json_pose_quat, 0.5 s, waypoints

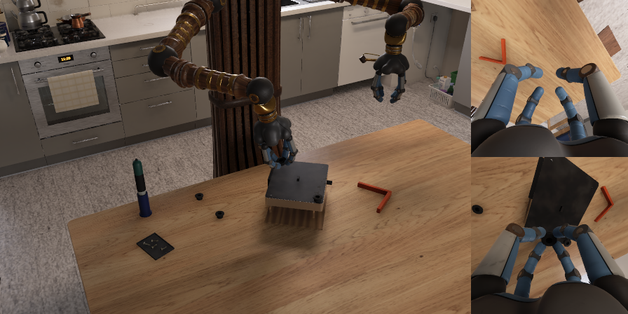R 749 -288 1008, -4 29 -96, 88 47 10, 28, tips 0 -24 179, 24 0 179, 0 23 180, -25 0 179. L 605 280 1059, 0 0 -100, -100 0 0, 44, tips 0 32 179, 32 0 179, 0 -32 179, -32 0 179. Base. Camera 1919 -975 1832, -78 35 -51, 43 90 -4
{"right": {"position": [0.749, -0.288, 1.008], "rotation": [0.091, -0.504, -0.851, -0.116], "gripper": 0.028, "thumb": [0.000, -0.024, 0.179], "index": [0.024, 0.000, 0.179], "middle": [0.000, 0.023, 0.180], "ring": [-0.025, 0.000, 0.179]}, "left": {"position": [0.605, 0.280, 1.059], "rotation": [0.001, -0.707, 0.708, -0.001], "gripper": 0.044, "thumb": [0.000, 0.032, 0.179], "index": [0.032, 0.000, 0.179], "middle": [0.000, -0.032, 0.179], "ring": [-0.032, 0.000, 0.179]}, "base": [0.000, 0.000, 0.000]}

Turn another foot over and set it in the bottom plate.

{"right": {"position": [0.757, -0.325, 0.990], "rotation": [0.017, -0.403, -0.915, -0.016], "gripper": 0.014, "thumb": [0.000, -0.017, 0.175], "index": [0.014, 0.000, 0.175], "middle": [-0.001, 0.010, 0.174], "ring": [-0.014, 0.000, 0.173]}, "left": {"position": [0.606, 0.280, 1.059], "rotation": [0.000, -0.707, 0.708, -0.001], "gripper": 0.045, "thumb": [0.000, 0.031, 0.179], "index": [0.033, 0.000, 0.179], "middle": [0.000, -0.033, 0.179]}}
